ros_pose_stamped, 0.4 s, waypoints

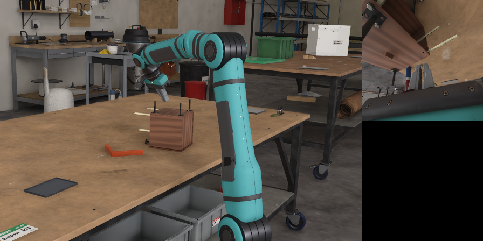R 659 -416 200, -15 -51 -85, 97 -23 -3, 6. Base. Camera -501 1337 555, 51 -83 -21, -85 -53 3
pose: {position: {x: 0.6591, y: -0.4159, z: 0.2000}, orientation: {x: 0.752, y: 0.598, z: -0.226, w: 0.161}}
gripper: {position: 0.0061}
base: {forward: 0.0000, left: 0.0000, turn_left: 0.000}

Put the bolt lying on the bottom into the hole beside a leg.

pose: {position: {x: 0.6213, y: -0.4463, z: 0.2107}, orientation: {x: 0.731, y: 0.679, z: -0.066, w: -0.017}}
gripper: {position: 0.0000}
base: {forward: 0.0000, left: 0.0002, turn_left: 0.000}
